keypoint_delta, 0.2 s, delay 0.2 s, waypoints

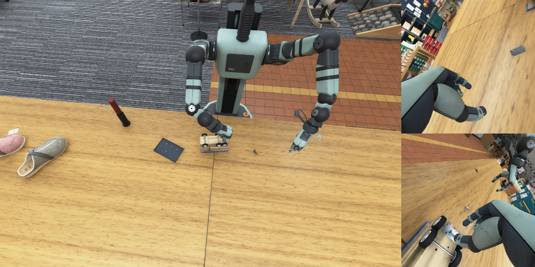R 115 867 469, 4 100 -2, 100 -4 -2, 10, tips 13 24 104, 13 56 105, 5 37 62, -9 34 55. L 450 864 407, 1 100 0, 58 0 82, 26, tips 13 -12 105, 13 -66 105, 5 -37 62, -8 -34 55. Base. Camera 983, -1 87 49, 100 1 0

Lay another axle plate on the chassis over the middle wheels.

R499500500505500499496501499t500500500i500500500m500499500r500500499 L570520530497500475503500525t500486500i500511500m500500499r500500500 B500501500
